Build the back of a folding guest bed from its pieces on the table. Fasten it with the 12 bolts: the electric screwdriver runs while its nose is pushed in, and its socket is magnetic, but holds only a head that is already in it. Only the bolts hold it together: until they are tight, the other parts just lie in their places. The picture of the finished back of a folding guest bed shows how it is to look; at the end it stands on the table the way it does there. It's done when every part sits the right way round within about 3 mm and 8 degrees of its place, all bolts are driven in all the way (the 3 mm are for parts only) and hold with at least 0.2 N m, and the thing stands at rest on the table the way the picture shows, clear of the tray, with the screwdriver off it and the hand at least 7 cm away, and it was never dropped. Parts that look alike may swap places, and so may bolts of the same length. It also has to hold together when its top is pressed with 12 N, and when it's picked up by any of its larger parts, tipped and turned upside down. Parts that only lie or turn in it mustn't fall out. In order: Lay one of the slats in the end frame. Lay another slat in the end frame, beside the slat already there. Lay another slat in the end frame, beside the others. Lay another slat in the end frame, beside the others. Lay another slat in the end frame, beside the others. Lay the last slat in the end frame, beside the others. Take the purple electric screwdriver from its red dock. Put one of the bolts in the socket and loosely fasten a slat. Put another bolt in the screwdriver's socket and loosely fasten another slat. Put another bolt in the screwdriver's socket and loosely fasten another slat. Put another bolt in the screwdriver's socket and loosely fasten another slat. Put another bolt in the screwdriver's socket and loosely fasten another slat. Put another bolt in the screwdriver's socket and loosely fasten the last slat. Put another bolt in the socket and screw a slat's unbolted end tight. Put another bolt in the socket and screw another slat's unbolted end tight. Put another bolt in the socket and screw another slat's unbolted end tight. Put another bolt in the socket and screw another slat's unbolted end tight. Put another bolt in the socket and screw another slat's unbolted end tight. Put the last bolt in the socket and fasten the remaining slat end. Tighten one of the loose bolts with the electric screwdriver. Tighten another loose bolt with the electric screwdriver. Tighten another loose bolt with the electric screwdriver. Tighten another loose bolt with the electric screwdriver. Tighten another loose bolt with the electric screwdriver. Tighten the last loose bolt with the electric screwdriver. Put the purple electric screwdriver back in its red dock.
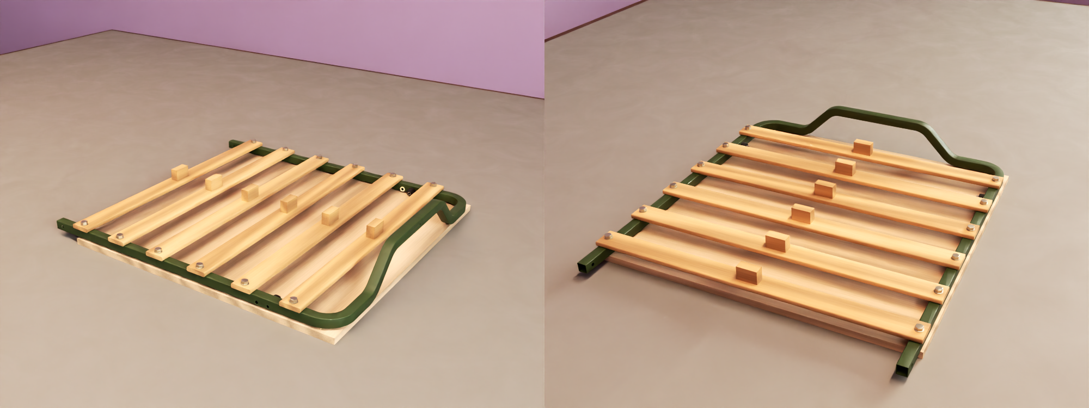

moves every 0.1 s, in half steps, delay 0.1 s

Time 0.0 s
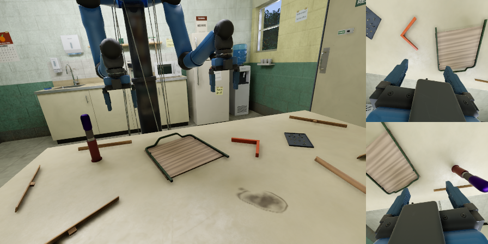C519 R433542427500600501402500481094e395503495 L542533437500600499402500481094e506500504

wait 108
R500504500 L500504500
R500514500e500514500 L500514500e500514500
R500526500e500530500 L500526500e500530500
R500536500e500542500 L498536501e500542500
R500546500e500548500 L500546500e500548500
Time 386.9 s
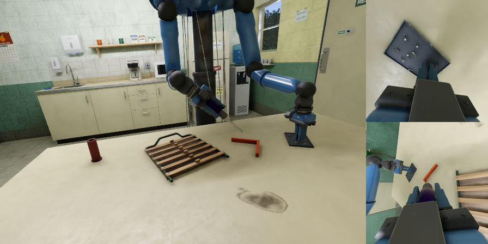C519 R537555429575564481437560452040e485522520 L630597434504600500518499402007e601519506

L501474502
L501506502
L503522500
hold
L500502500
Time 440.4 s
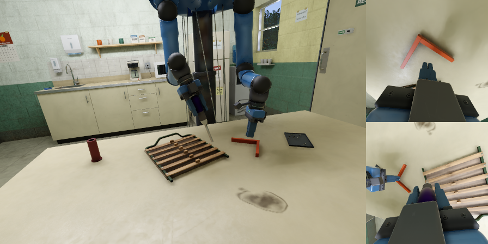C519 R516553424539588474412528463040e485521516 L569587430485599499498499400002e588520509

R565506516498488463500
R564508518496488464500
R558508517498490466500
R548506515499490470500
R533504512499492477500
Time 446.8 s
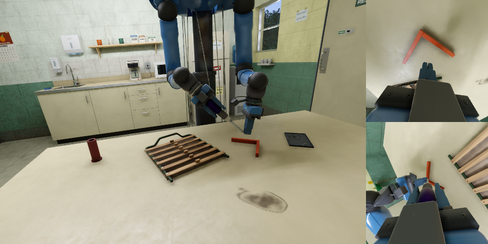C519 R536556429567572479428569509040e486522521 L566584431485599499498499400001e588520510

R503500503529526497500
R503502503529528497500
R501502502527528498500 L497498500
R500500500524526498500 L498498501
R501498502507506499500
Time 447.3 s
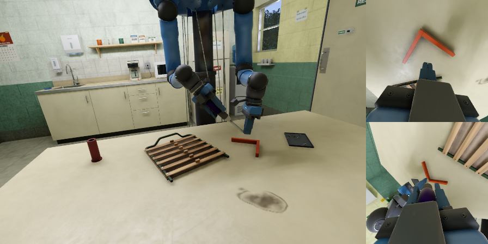C519 R536557429562576482436562544040e486522519 L566584431485599499498499400001e588520510

R503498500484486500500
R503498500479480499500
R502496499484484500500
R502496499490490500500
hold
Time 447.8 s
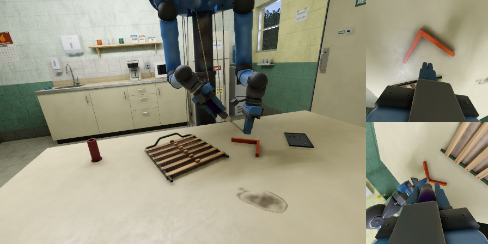C519 R536556429563575481432566532040e486522520 L566583431485599499498499400001e588521510

R501498502499500498490
R501498502499500498490
R501498502499500498490
hold
hold
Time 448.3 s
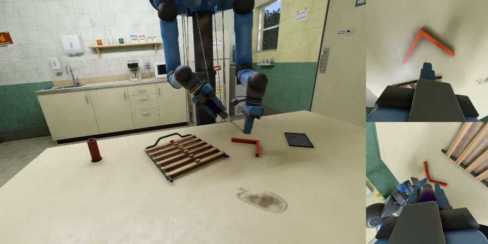C519 R536557429564575480432566530039e486522520 L566583431485599499498499400000e588521510

hold
R502498499
hold
hold
hold
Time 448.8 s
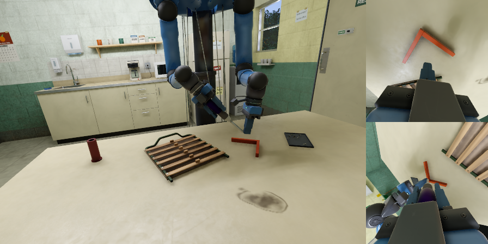C519 R536557429564574480432567531039e486522520 L566583431485599499498499400000e588521510

hold
hold
hold
L500498500500500500514
L500500500500500500511
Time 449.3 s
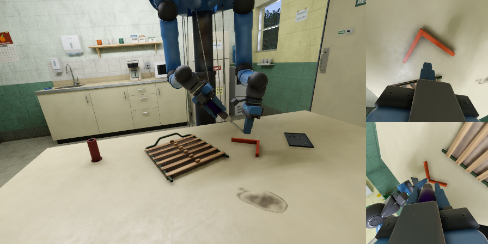C519 R536557429564574480432567530039e486522520 L566583431485599499498499400000e588521510

hold
hold
hold
L504504502
L508508501
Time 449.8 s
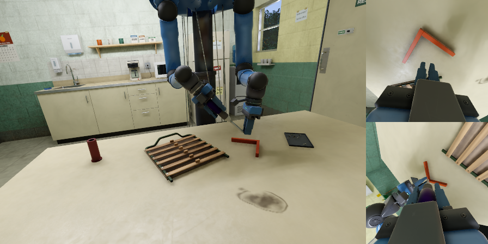C519 R536557429564574480432567530039e486522520 L566584431485599499498499400011e588520510

R494492502 L511510501
R487484503 L511510501
R487486503 L508506501
L503502500
R497496500
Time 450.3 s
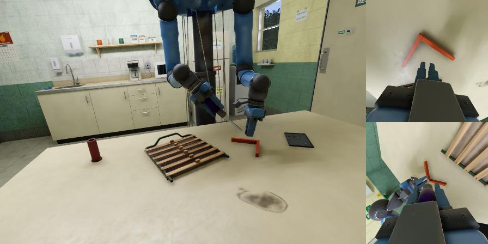C519 R534555429564574480432567530039e486522520 L568586431485599499498499400011e588521510

hold
hold
R501498502
hold
hold
hold
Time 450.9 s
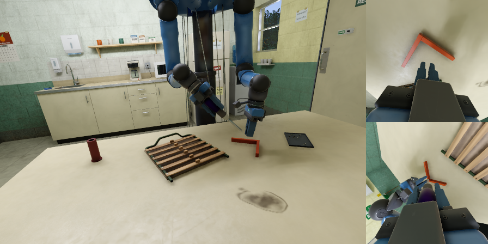C519 R534555429564574480432567530039e486522520 L568586431485599499498499400011e588521510

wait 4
R494498499501498502500 L504500502
R475498498498496507500 L521502506502494496500
R451498497496492514500 L540504514504488489503
R425498497497488521500 L563506520506480485500
R402498495496484527500 L580510525508476481500
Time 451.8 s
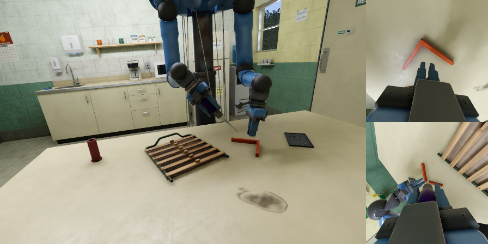C519 R529555429560578481427563527039e485522519 L573587432489599500503500400011e589521511

R393502492494484528500 L585512528508474478495
R390504489494484531500 L587512530507472476500
R389502491494482531500 L588510531508472475500
R388500493494482531500 L589510530508472475500
R390500492494482531500 L591508531508472475500
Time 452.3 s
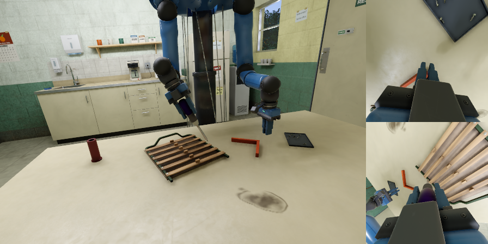C519 R500555426541590485410542511039e482521513 L596590440507599507528505404008e591522515

R390500492495482532500 L591508531508472475500
R387498492494484534500 L588510531507472476500
R389496491493484532500 L584510529507472476500
R397496494494484528500 L580510528508474478500
R408496495496486527500 L572508524508478481500
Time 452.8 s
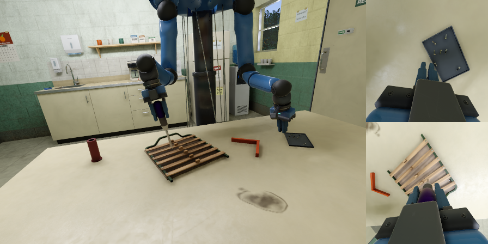C519 R470556423516597483401515494039e477519509 L620593449525595519554503416008e594522516

R431496495497488521500 L555506520504484486500
R456496497497492513500 L536502512502490490500
R480496501 L517500504
R493496501500500503500 L504500502500498497500
hold
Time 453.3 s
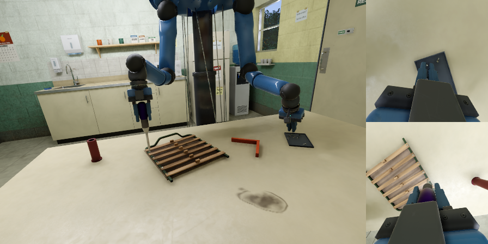C519 R454556422503598481401500484039e475519507 L633594454532591527565499424008e596521513

L500498500
R501498502
hold
hold
hold
hold
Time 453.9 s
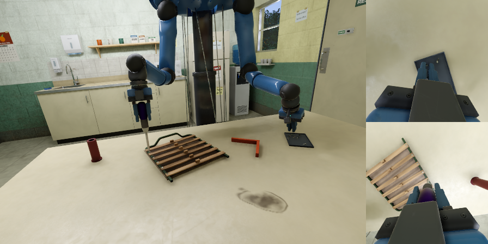C519 R454556422502598481401499485039e475519507 L633594454533591527565499424008e596521513

hold
hold
hold
hold
hold
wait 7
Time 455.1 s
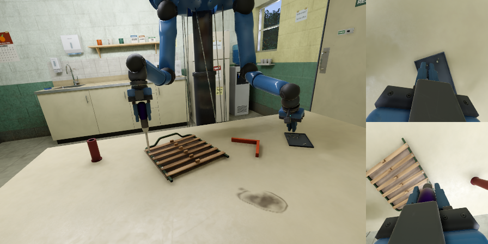C519 R454556422502598481401499485039e475519507 L633594454533591527565499424008e596521513

hold
hold
hold
hold
hold
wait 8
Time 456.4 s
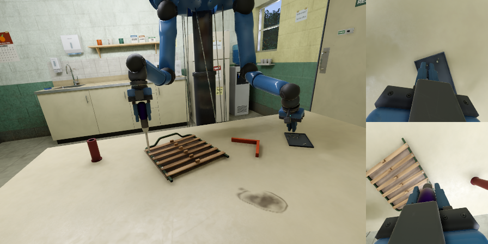C519 R454556422502598481401499485039e475519507 L633594454533591527565499424008e596521513

hold
hold
hold
hold
hold
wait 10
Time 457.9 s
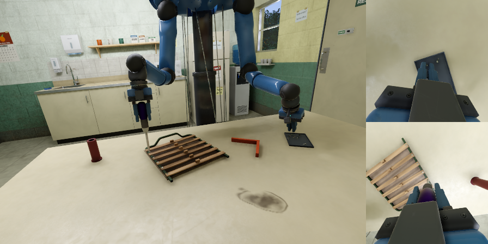C519 R454556422502598481401499485039e475519507 L633594454533591527565499424008e596521513

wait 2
L500500500
R503500503 L496508498500498500500
R504504507 L493516495500492500500
R502508506 L495518497500492500500
R503508503 L496518498500496500500
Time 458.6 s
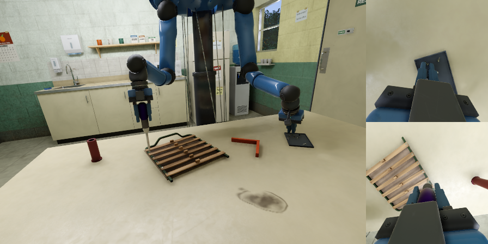C519 R454557422502598481401499485039e475519508 L632596453532590528568499427008e596521511

R501506502 L496518498
R501504502 L497516500
R501502502 L500510500
R501500502 L501502502498500501491
R500500500
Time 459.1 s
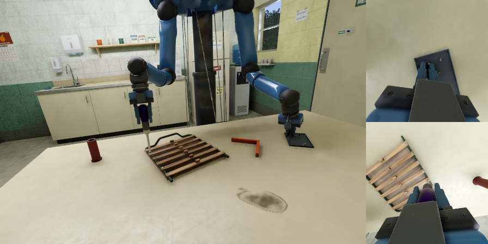C519 R454559423502598481401499485039e476519509 L631600453532590529569499427009e597520509

R500500500
hold
R503500500
hold
R500500500
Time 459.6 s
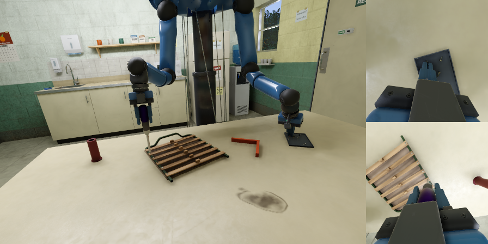C519 R455559423502598481401499485039e476519509 L631600453531591528569499427002e597520510

hold
R500502500
hold
hold
hold
L500502500
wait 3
R500500500
R500498500
hold
R497496500
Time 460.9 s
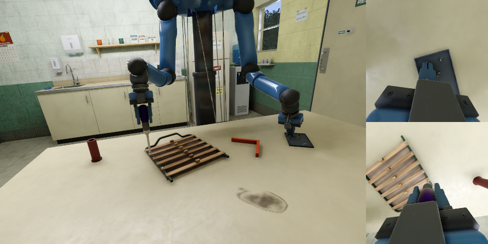C519 R454559423502598481401499485039e476519509 L631600453531591528569499427002e597520510

R499496498
R504498499
R504498502
R500496503
hold
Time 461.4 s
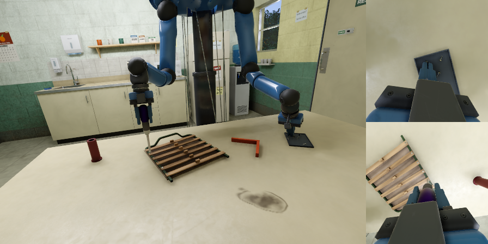C519 R454559423502598481401499485039e476519509 L631600453531591528569499427002e596520510

R499498496
R502498496
R505498503
R501498504
R497498500
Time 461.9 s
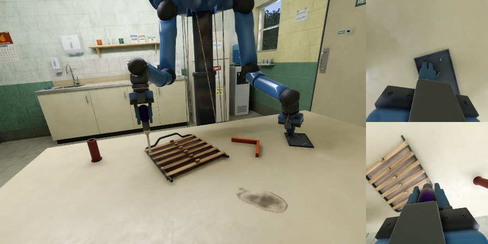C519 R455559423502598481401499485039e476519509 L631600453531591528569499427002e596520510

R499498498
R504498499
R504498502
R498498504
R497498500
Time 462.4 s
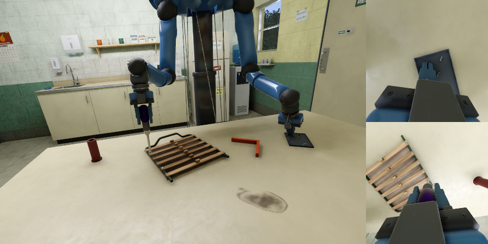C519 R455559423502598481401499485039e476519509 L631600453531591528569499427002e596520510

R502498493
hold
R501498502
hold
R500498503
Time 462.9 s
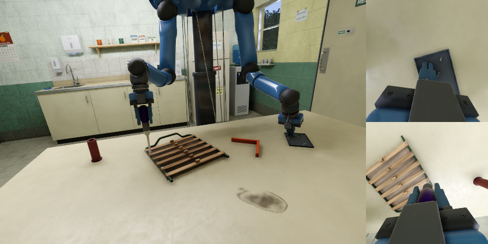C519 R455559422502598481401499485039e476519509 L631600453531591528569499427002e596520510

hold
hold
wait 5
R502500499
R503502497
R503502497
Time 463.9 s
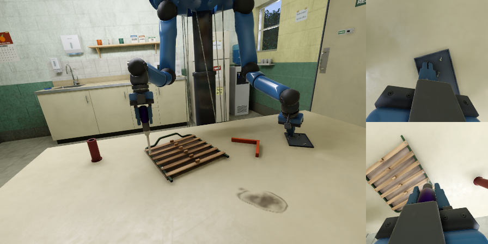C519 R455560422502598481401499485039e476519509 L631600453531591528569499427002e596520510

R503502500
hold
R501500502
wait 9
R498498501
R497498503
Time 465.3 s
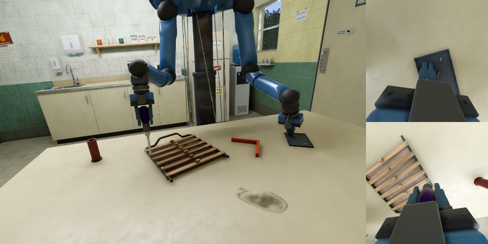C519 R455560422502598481401499485039e476519509 L631600453531591528569499427002e596520510

R495498504
hold
R498498501
hold
R502498499
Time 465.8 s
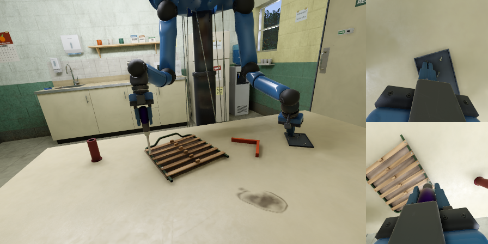C519 R454561423502598481401499485039e476519509 L631600453531591528569499427002e597520510

hold
R502498499
hold
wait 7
R502500499
hold
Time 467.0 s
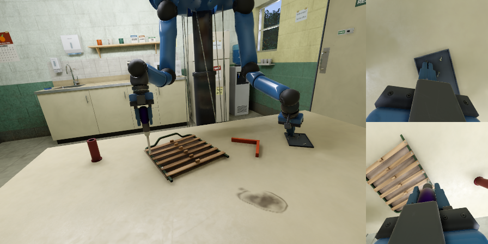C519 R454561423502598481401499485039e476519509 L631600453531591528569499427002e596520510

hold
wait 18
L501500502
R500502500 L497484500
R500506500 L489466496500504503500
R500508500 L464460485498512510500
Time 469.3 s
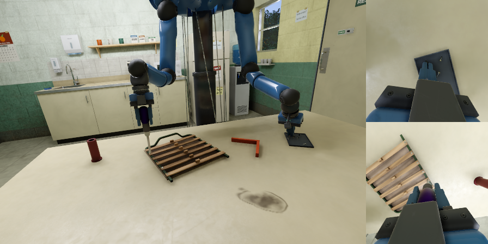C519 R455561423502598481401499485039e476519509 L631599453531591528569499427002e596521510

R500508500 L440464477496520517500
R500510500 L425470471492526519500
L422474468494528521500
R500508500 L422474468494528521500
L421476470492526522500
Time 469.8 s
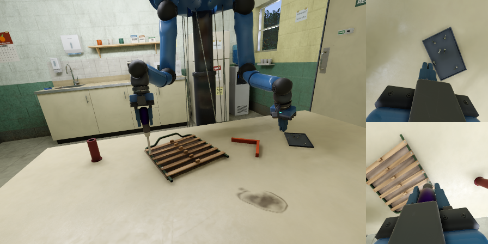C519 R455561423502598481401499485039e476519509 L615589446523596518553503415002e593522514

L422482474492526522500
L423488475492528522500
L420494475492528522500
L419500474494528521500
L419508474494528521500
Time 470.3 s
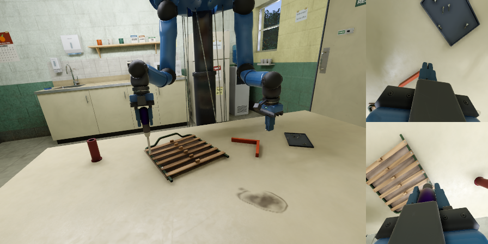C519 R455561423502598481401499485039e476519509 L594585439506600506528504404002e591522514

L420510472492526522500
L427508474492524522500
L435506478494522518500
L452504485496516514500
L468502490496510508500
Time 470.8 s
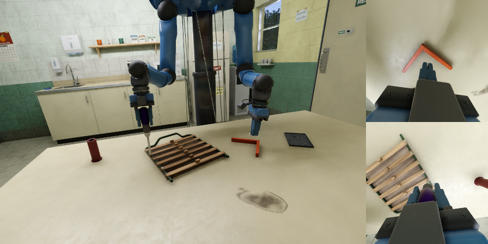C519 R455562423502598481401499485039e476519509 L573587432489599501503501400002e589521510

L485502494498506504500
hold
R500504500
R500500500
R500498500
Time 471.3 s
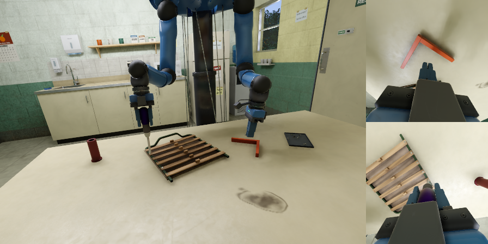C519 R455562423502598481401499485039e476519509 L569587430485599500498499400002e588520509

hold
R500500500
hold
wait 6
R503500500
R506500501500500503500
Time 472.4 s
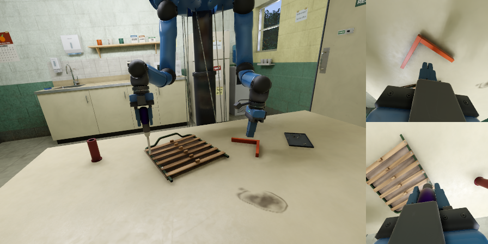C519 R455561423502598481401499485039e476519509 L569587430485599500498499400002e588520509

R511500501498500507500
R517500502497500513500
R521502501498500517500
R524502501498500520500
R527504504496500524500
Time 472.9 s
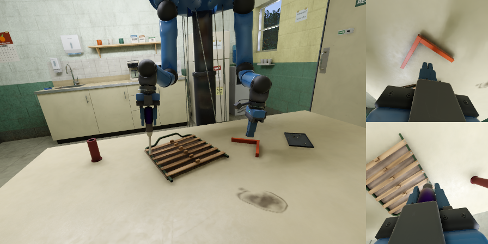C519 R459561423490597480402487485039e479520512 L569587430485599500498499400002e588520509

R529506504496500527500
R533510502497500528500
R533510502497498528500
R528512503498498525500
R520508502498500517500
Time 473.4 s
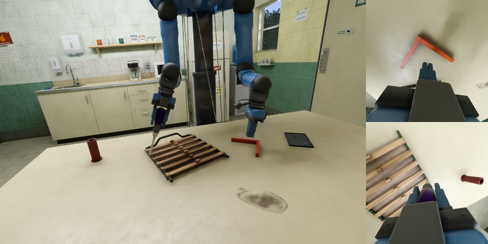C519 R468563424465591477409461485039e484522517 L569587430485599500498499400002e588520509

R508504501
R503498500
R503494500
R506490501
R507486499
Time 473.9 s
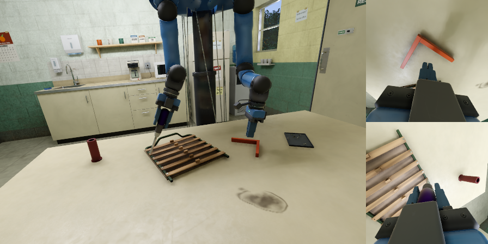C519 R469564424460589476411457486039e485522518 L569587430485599500498499400002e588520508

R509482498
R510478497
R507482496
hold
hold
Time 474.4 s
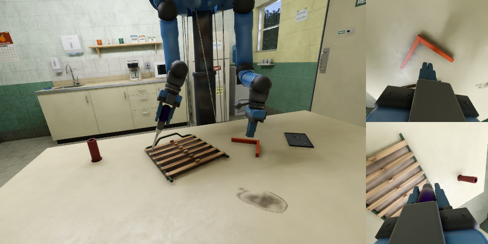C519 R472560424460589476411457485039e486521516 L569587430485599500498499400002e588520509

hold
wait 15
R506496501499498498500
R518492500498496491500
R534490503499494483500
R549486503500492474500
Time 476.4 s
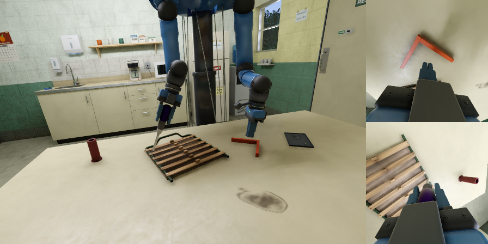C519 R473559423464590475410459485039e486522517 L569587430485599500498499400002e588520509

R562482503499490467500
R568480504499488464500
R568482504498488463500
R569482505498488463500
R570482507499488464500
